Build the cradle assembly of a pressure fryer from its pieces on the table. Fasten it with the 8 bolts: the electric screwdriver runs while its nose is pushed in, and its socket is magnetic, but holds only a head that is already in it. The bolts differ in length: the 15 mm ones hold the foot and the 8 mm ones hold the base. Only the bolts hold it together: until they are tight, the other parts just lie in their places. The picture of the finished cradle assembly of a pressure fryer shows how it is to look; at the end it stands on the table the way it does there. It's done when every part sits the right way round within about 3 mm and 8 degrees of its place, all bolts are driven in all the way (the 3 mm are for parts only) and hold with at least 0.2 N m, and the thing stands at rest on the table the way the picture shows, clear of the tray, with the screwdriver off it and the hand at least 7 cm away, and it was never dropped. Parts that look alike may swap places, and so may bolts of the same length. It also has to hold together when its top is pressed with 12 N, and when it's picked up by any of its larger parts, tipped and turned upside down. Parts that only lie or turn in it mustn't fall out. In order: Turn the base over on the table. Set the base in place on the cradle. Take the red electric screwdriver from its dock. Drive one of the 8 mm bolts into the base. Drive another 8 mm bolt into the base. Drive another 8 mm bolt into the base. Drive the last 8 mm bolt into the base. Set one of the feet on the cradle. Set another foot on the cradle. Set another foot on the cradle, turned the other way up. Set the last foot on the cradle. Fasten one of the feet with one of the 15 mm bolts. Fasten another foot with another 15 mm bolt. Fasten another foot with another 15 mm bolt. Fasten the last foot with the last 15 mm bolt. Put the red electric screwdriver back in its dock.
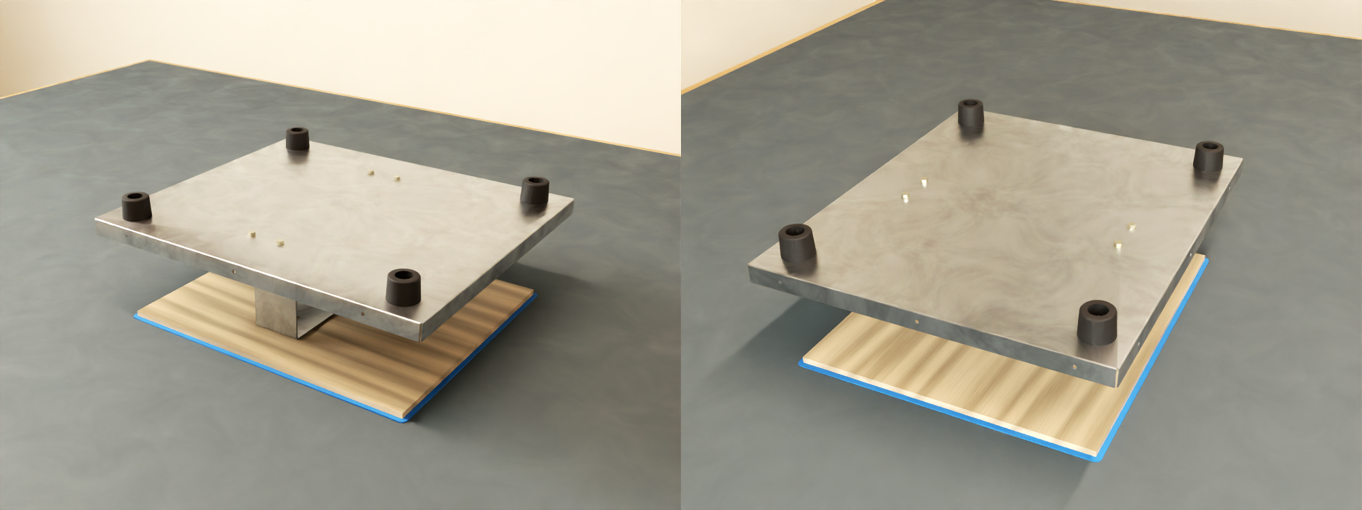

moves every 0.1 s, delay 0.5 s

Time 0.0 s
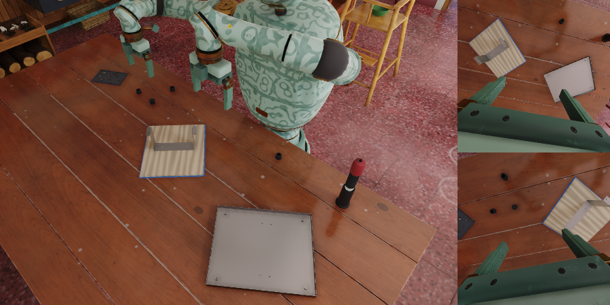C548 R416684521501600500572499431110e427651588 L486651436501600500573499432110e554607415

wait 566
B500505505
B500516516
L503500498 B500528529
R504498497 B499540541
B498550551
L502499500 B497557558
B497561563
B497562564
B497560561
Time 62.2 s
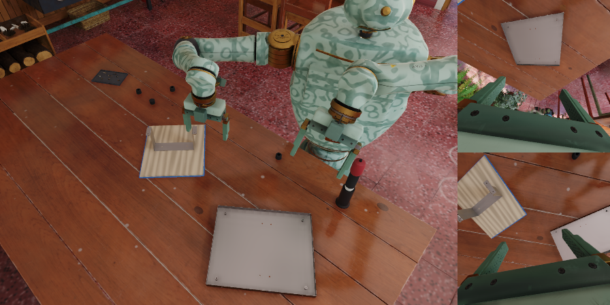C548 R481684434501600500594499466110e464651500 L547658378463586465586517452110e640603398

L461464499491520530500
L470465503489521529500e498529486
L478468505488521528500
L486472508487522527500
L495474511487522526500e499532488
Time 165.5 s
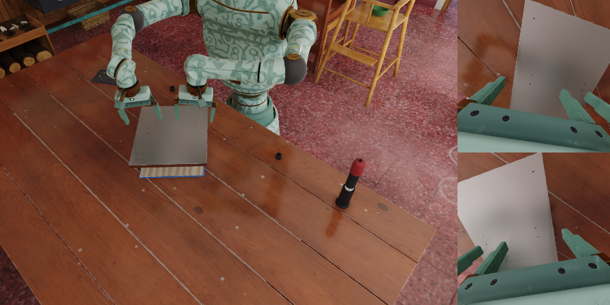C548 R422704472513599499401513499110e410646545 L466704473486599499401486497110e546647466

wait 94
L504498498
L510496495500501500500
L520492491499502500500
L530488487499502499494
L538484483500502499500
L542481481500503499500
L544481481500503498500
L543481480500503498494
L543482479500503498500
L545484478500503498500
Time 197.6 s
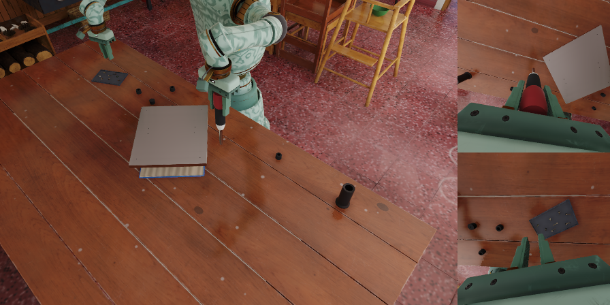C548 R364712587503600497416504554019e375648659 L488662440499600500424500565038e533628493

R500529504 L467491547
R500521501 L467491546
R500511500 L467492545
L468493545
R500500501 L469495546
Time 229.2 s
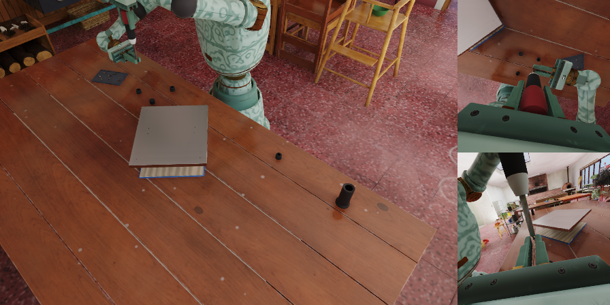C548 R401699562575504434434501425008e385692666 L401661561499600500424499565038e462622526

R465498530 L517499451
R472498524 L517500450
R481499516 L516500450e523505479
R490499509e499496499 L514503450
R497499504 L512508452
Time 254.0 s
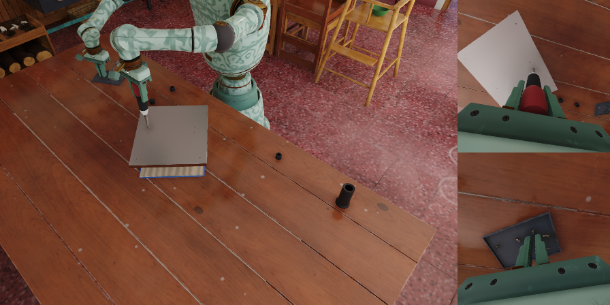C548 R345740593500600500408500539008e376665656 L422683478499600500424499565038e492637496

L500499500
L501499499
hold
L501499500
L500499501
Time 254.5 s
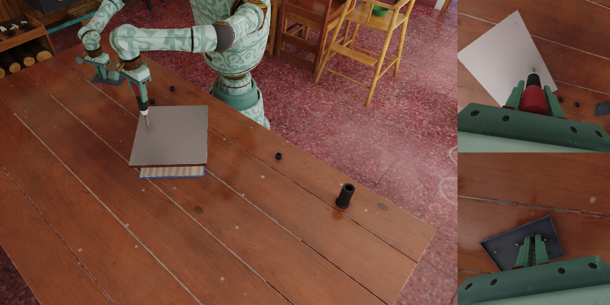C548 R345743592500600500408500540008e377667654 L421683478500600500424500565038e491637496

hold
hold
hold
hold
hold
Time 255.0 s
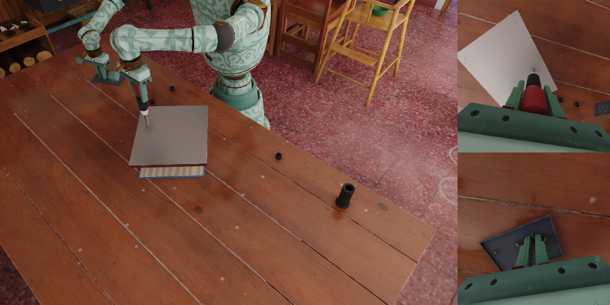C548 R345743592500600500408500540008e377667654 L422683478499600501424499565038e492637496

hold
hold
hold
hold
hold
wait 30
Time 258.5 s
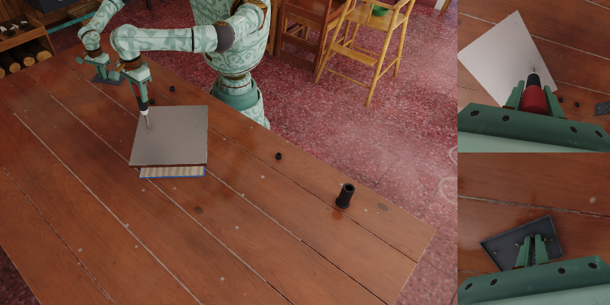C548 R345743592500600500408500540008e377667654 L422683478499600500424499565038e492637496

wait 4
R500500500500500501497 L500500501
L500501501
R500500501500500500500 L500503501
R500500500500500500507 L500504500
L500504500
R501500500500500500497 L500505501
hold
hold
R500497500
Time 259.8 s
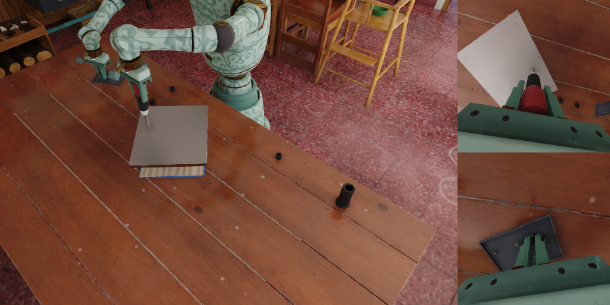C548 R345743592499600500408499540005e377667654 L422684478499600500424499565038e492637496

R500492500
R502486499498497498507
R506481498494492493500
R509475496488485488500 L500504500
R511468495483479485500
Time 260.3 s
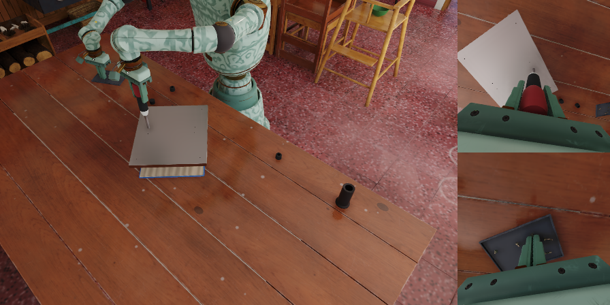C548 R345742592499600500408499540002e377666655 L422684478499600500424500565038e492637496

R513463494478476484500
R513462494475476484500 L501504500
R515462494473477485500
R518462493471477486500
R523463492470479488500
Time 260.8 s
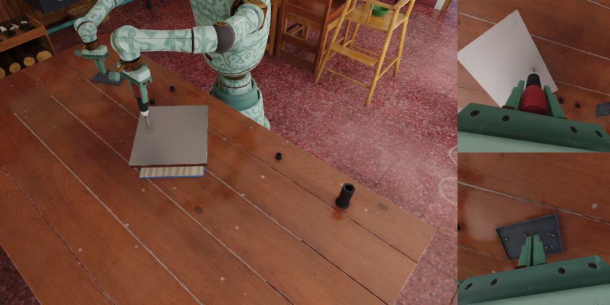C548 R349731591515598486403518519002e376663660 L422685478499600500424500565038e492637496

R529467490468481489500
R534472489466482490500
R537478488465484491500 L500504500
R537484488465487493500
R534490490467491494500
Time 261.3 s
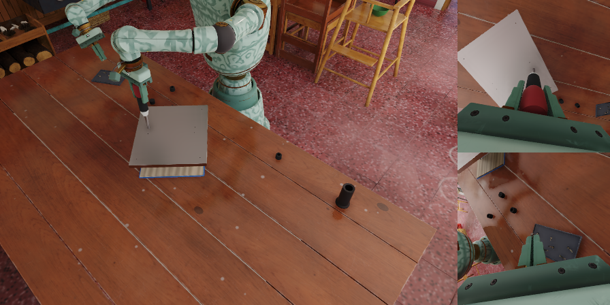C548 R356713588546578458412536470002e375663666 L422685478499600500424499565038e492637496

R528494492473493495500 L500504500
R519496495481496496500
R511497497489498498500
hold
hold
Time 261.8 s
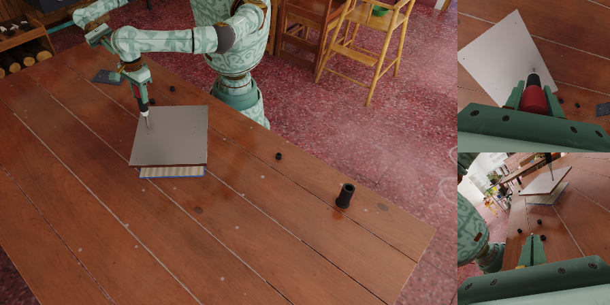C548 R376700581571534438431512428002e379676674 L422685478499600500424499565038e492638496

R501500499
hold
R500500500
hold
hold
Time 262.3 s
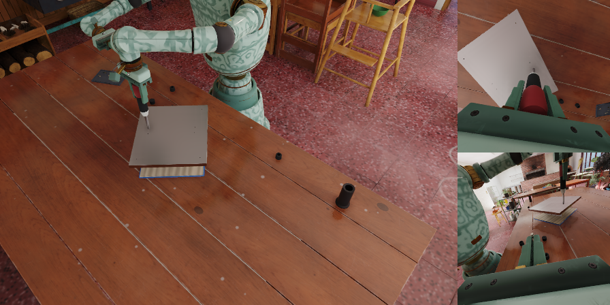C548 R381699580574520436434501425002e381682675 L422685478499600500424499565038e492638496

hold
hold
hold
hold
hold
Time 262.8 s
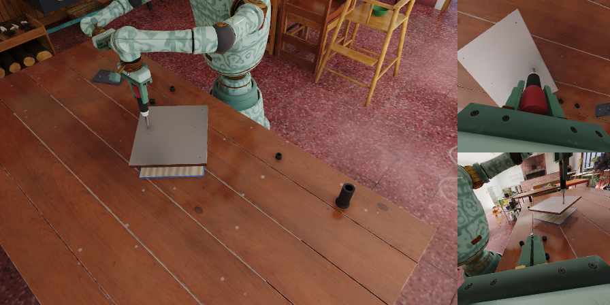C548 R381699580574520436434501425002e381682675 L422685478499600500423499564038e492638496

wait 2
R501500499 L500503500
R505500496 L501499499
R510500492 L501494499
R517499486 L501490499
R524499481 L501483500
R528498479 L501475505
R527499479 L500473513
R526499478 L495473526
R524500479e501504488 L491475538
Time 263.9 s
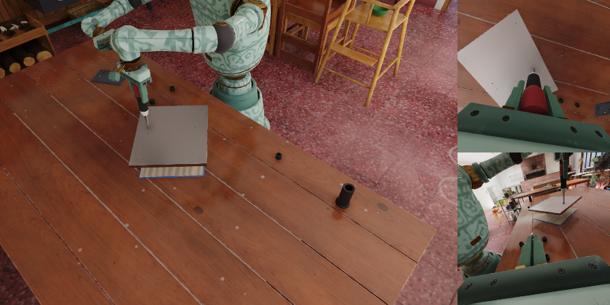C548 R384699577574520436434501425002e381683674 L422684478499600501424499565038e492637496

R520500484 L488475546
R514499490 L488474548
R507499496 L489474547
R503499499 L490475546
L490480547
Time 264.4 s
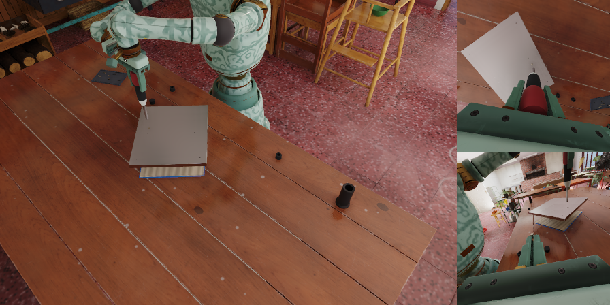C548 R396699567574520436435501424002e382686669 L421673483499600500424499565038e491631498

L490486549
L490492549
L490497549
L490501550
L489501550
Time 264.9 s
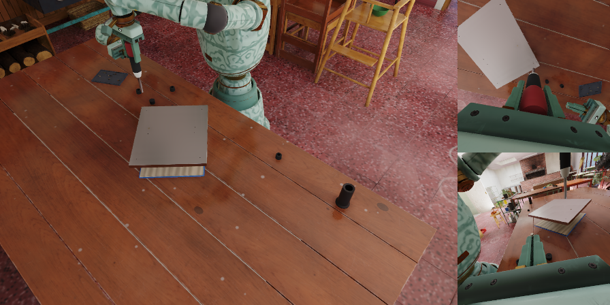C548 R402699562574520436434501425002e382687666 L414660510499600500424499565038e484622505

L489501552
L490501552
L491500548
L492498540
L493497529
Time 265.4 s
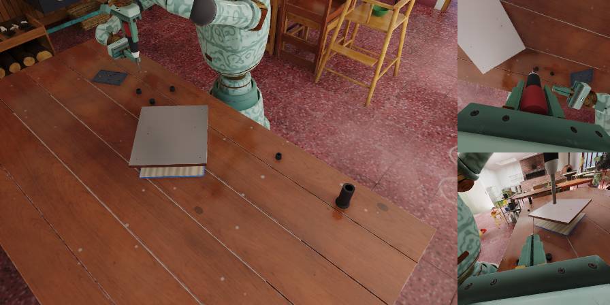C548 R402699562574520436434501425002e382687666 L409658533499600500424499565038e476621511

L496497519
L498498509
hold
hold
hold
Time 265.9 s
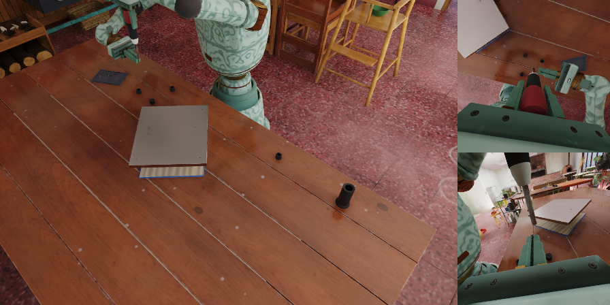C548 R402699562574520436434501425002e382687666 L403658560499600500424500565038e463621525

hold
hold
hold
hold
hold
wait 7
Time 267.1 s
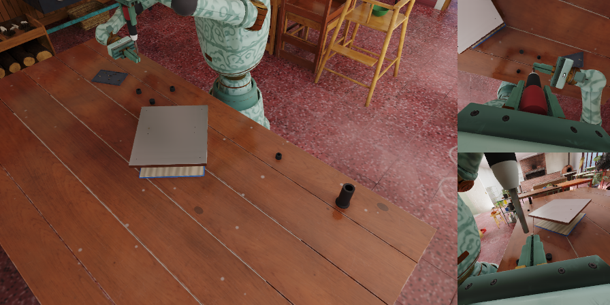C548 R402699562574520436434501425002e382687666 L402658563499600500424499565038e462621526

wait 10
L501499500
L500500498
L499500496
L499500496
L499501497
R501498501 L500501499
L501501500
L501502501
L501502500
R500499500 L500503500
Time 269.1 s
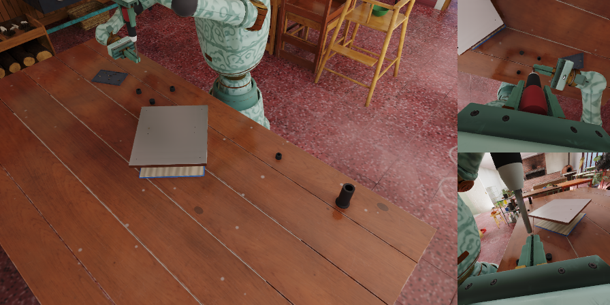C548 R402699562574520436434501425002e382687666 L402659562499600500424499565038e462621526

R500498500499500499500 L500503500
L501503501
L502503501
R501497501499500500507 L501503501
R501497500499500499500 L501503501
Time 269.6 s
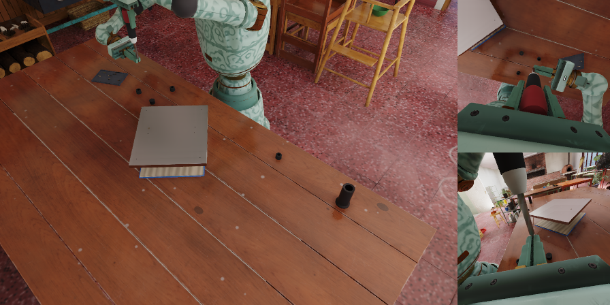C548 R402699562574520436434501425002e382687666 L401661562499600501424499565038e462622525

R501497500497500496500
R502498500495500494500
R501498500495500494500
R501497500495500494500 L500501500
R501498500495500494500
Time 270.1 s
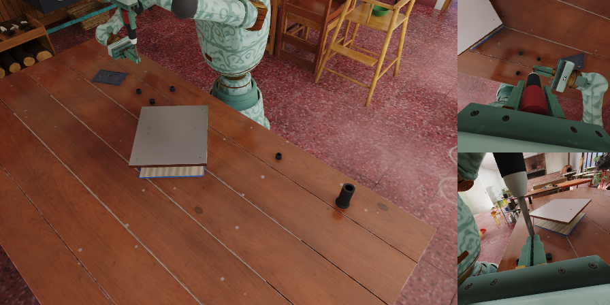C548 R402699562574519436434501425002e382687666 L401662562499600500424499565038e462623525

R501498500495500495500
L501498501
L501497501
hold
hold
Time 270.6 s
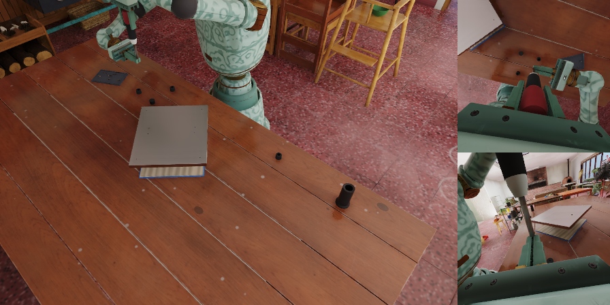C548 R403699562575507435435501424002e385692666 L401662562499600501424499565038e462623525

hold
hold
hold
hold
hold
hold
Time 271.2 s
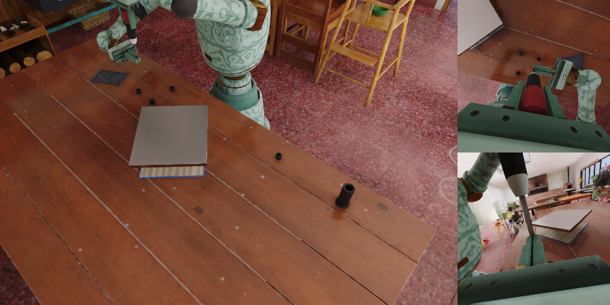C548 R402699562576504435435501424002e386693665 L401661562499600500424499565038e462623525

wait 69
R501499500500500500515
R501499500500500500507
hold
L501497500
hold
hold
L501498501
hold
hold
R498500503 L501494500
R493500507 L502489499
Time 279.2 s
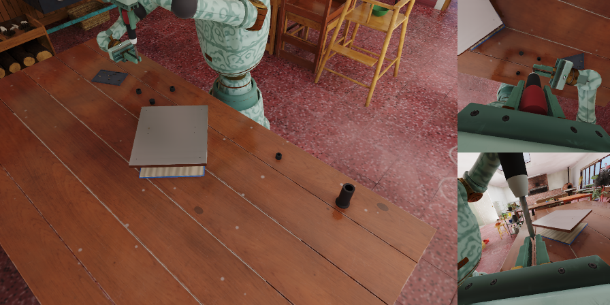C548 R403699562576503435435501424009e386693665 L401661562499600500424499565038e462623525

R484499515 L508488491
R475499522 L516492479
R467500527 L525496467
R464500531 L531498462
R464499532 L532498459
R467498530 L530497458e533504471
R474498523 L529498458
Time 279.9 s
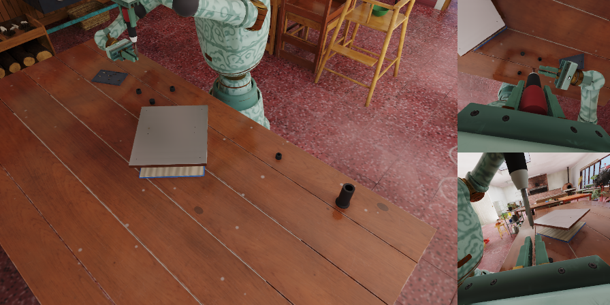C548 R396699567575504434434501425008e385691669 L404658558499600500424499565038e466621522

R482498515 L531499458
R491499508 L533499458
L533500457
L533503458
L533507459
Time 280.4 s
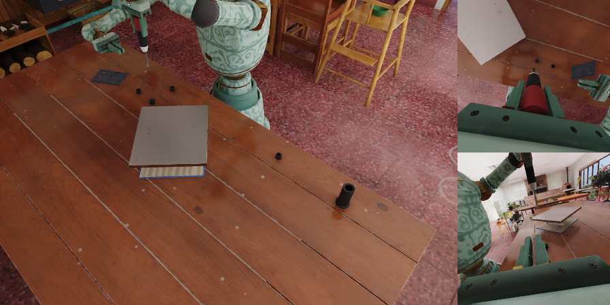C548 R379699582575504434434501425008e383687673 L418658538499600500424499565038e479622508

L533511459
L533515458
L532516460
L530516462
L529515462
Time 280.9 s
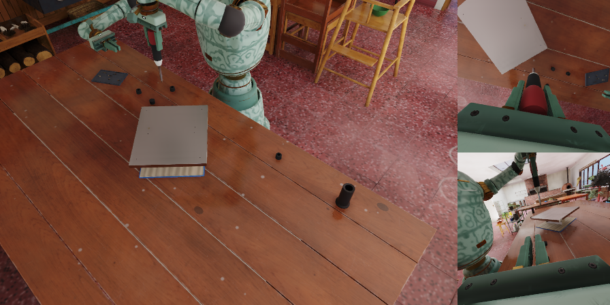C548 R376699584576504435434501424008e382685673 L435659516499600500424499565038e500624497

L529516461
L529515460
L528514461
L523513468
L517512478
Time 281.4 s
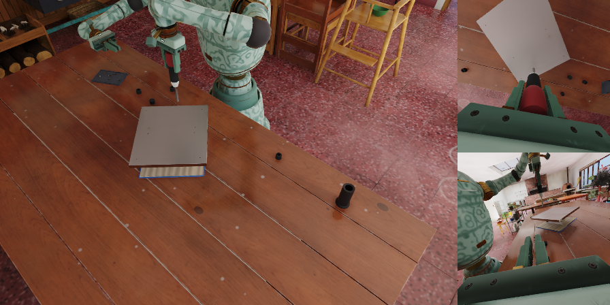C548 R376699584576504435435501424008e382685673 L451668495499600501424499565038e520630492

L510511487
L505510494
L502506499
hold
L500498501
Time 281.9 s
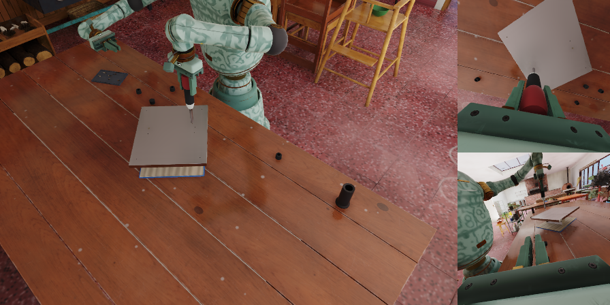C548 R376699584576504435435501424008e382685673 L464676476499600501424499565038e533637491

hold
hold
hold
hold
hold
hold
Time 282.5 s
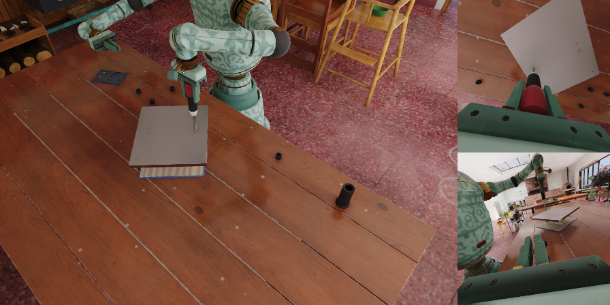C548 R376699584576504435435501424008e382685673 L466680473499600500424499565038e535639491

hold
hold
hold
hold
hold
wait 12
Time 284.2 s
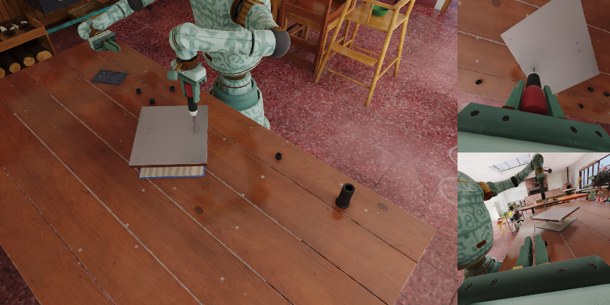C548 R376699584576504435435501424008e382685673 L466680473499600500424499565038e535639491

hold
hold
hold
hold
hold
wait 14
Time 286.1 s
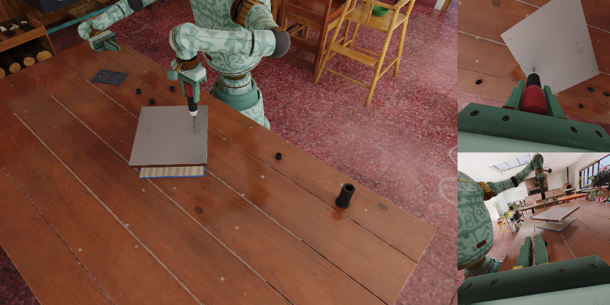C548 R376699584576504435435501424008e382685673 L466680473499600500424499565038e535639491

hold
hold
hold
hold
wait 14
R499500501502500502500 L500499500
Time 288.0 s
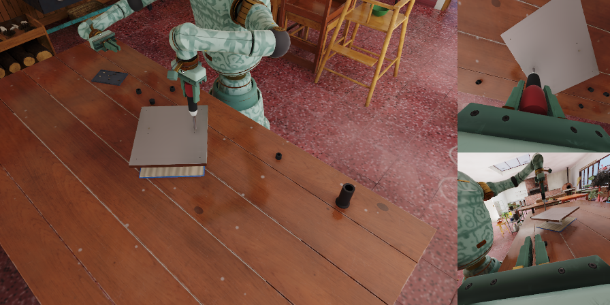C548 R376699584576504435435501424008e382685673 L466680473499600500424499565038e535639491

R496501502505500506500 L499500499
R491503503510500512500 L499501499
R485507505516500519500 L499502499
R481512506521500524500 L499502499
R478516507524500528500 L499501500
R478519507525500529500 L500500500
R479522506525500530500 L501499500
R481523506525500530500
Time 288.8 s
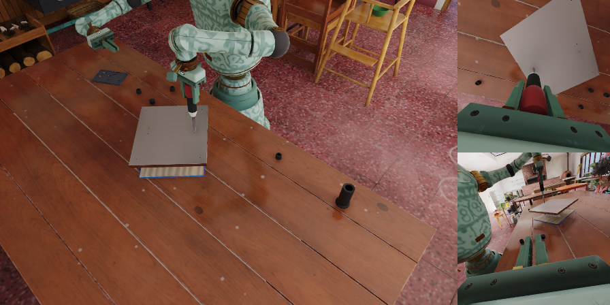C548 R373700585574520436434501424008e381681673 L465681472499600500424499565038e535639491

R481523506525500530500 L501499501
R482523507525500530500 L500499502
R484523507525500530504 L499498502
R486523506520500524500 L499498501
R489525505513500516500 L500498499
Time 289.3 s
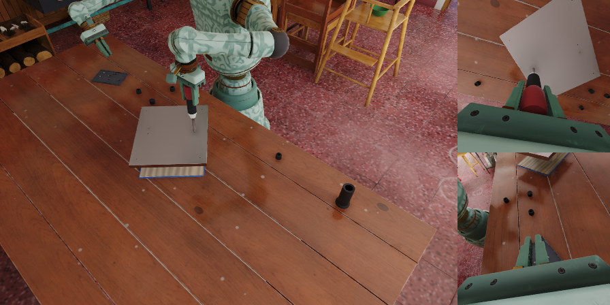C548 R362711588549576458434501425008e376667671 L465682472499600500424499565038e535640491

R492529504507500509500 L501499499
R496531502 L502499500
R499528500
R501521499500500500500 L501498502
R502512500
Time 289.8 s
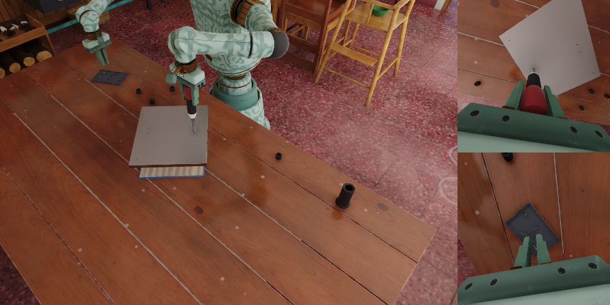C548 R352725591503600497434499425012e375659661 L465683472499600500424499565038e534640491

hold
hold
hold
hold
hold
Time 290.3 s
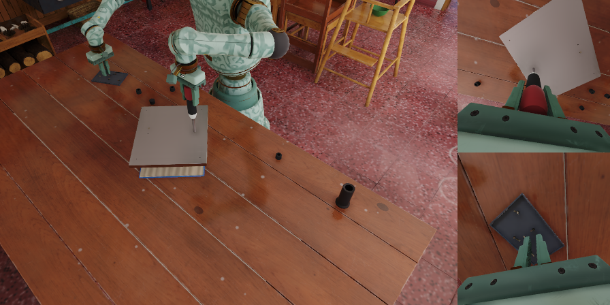C548 R351737591500600499434500425012e376664658 L465683472499600500424499565038e535640491

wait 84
R500499501
R497497503 L500500501
R494494506 L500501501
R490490510
R487486513 L501499501
R488487511
R491491508 L500499502
R495495505 L499499502
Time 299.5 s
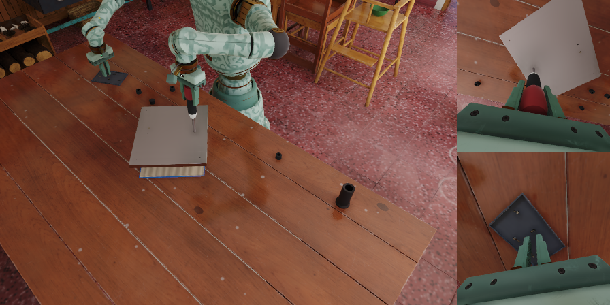C548 R351737592500600499434499425012e376664658 L465683472499600500424499565038e535640491

L498499501
hold
L500499499
L501499500
L502499500
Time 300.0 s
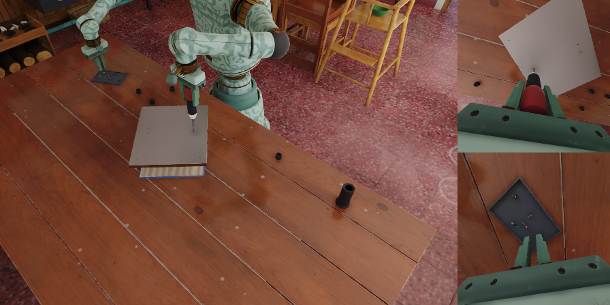C548 R345732597500600499434499425012e375662661 L465683472499600500424499565038e535640491

hold
L500500501
hold
hold
hold
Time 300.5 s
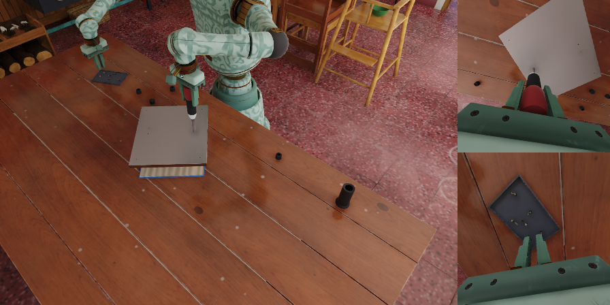C548 R345732597500600499434499425012e375661662 L465683472499600500424499565038e535640491

hold
hold
hold
hold
hold
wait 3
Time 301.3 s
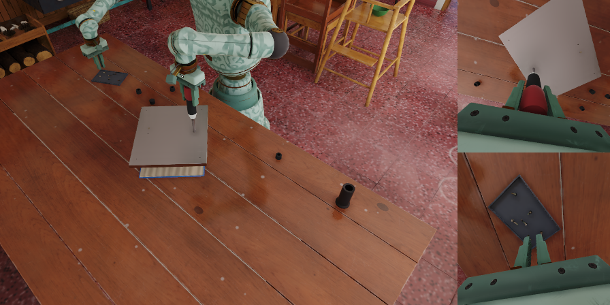C548 R345732597500600499434499425012e375661662 L465683472499600500424500565038e534640491

hold
hold
hold
hold
hold
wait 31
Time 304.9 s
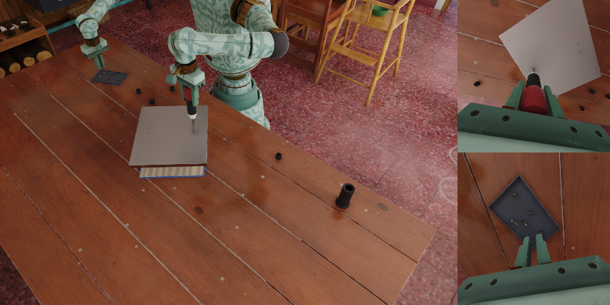C548 R345732597500600499434499425012e375661662 L465683472499600500424500565038e534640491

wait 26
R500500500500501500500
R500501500500504500500 L500501500
R500503500500509500500 L501502500
R500507500500518500500 L501503500
R502511500500526500500 L501505500
R506512498500532500500
R510509496500535500500 L501504500
R514505494500536500500
R515500493500535501500 L501504500
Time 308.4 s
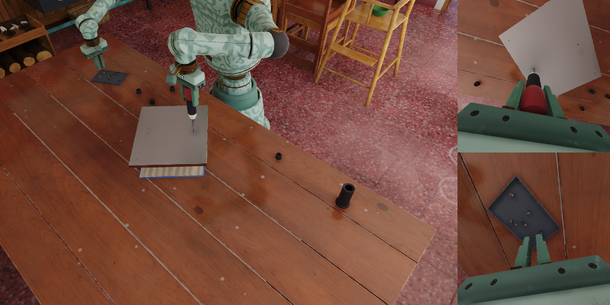C548 R345733597500600499427499432012e376663661 L465684472499600500424499565038e535640491

R515499493500533500500
R513499494500530500500
R509500495500522500500 L500504500
R506501496500513500500
R503501498500506500500
